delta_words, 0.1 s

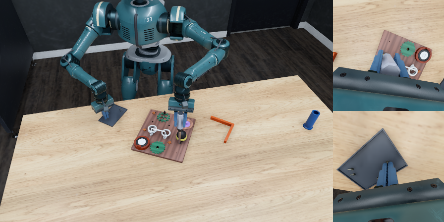R -343 1029 967, 0 100 0, -78 0 -63, 2. L 55 871 768, -5 94 -34, -99 0 15, 28. Base. Camera 1044, 0 72 70, 100 1 0

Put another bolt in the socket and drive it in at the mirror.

R down 1 tipaway 0 close 2 L right 1 down 5 away 1 tipaway 1 close 27 B500500500
